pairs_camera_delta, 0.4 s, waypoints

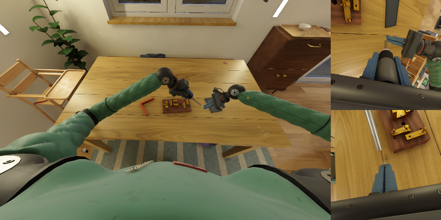R 282 -21 779, -62 40 68, 5 -84 54, 2. L 143 -89 679, 71 39 58, 70 -36 -62, 31. Camera 765, 0 -54 -84

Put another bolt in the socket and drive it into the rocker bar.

R: grip=-2 | L: position x=+8 y=+4 z=+7 grip=-10
